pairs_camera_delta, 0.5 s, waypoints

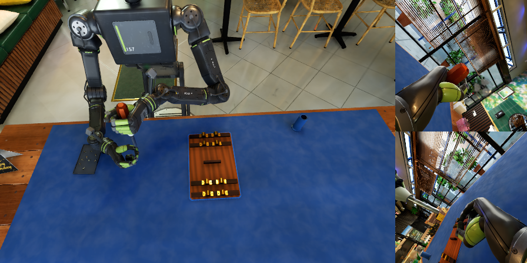R -228 90 777, 99 -15 -2, 12 84 -54, 0, tips 18 38 106, 20 51 108, 7 45 64, -10 43 57, -22 41 51. L -280 -28 579, -94 21 -28, -34 -72 61, 0, tips 35 -63 103, 20 -37 69, 5 -36 69, -9 -32 65, -22 -30 62. Base. Camera 824, -2 -53 -85

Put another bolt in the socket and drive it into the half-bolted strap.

R: position x=+0 y=+0 z=+0 thumb thumb_x=+0 thumb_y=+4 thumb_z=-2 index index_x=+1 index_y=-4 index_z=-2 middle middle_x=+0 middle_y=-1 middle_z=+0 ring ring_x=+0 ring_y=+0 ring_z=+0 little little_x=+0 little_y=+0 little_z=+0 | L: position x=-4 y=+15 z=+34 rotation rx=-0.1 ry=+4.4 rz=+6.0 thumb thumb_x=-1 thumb_y=-2 thumb_z=-1 index index_x=+2 index_y=-10 index_z=-11 middle middle_x=+0 middle_y=-10 middle_z=-11 ring ring_x=-1 ring_y=-12 ring_z=-12 little little_x=+0 little_y=-11 little_z=-16 | base forward=+0 left=+0 turn_left=+0.0
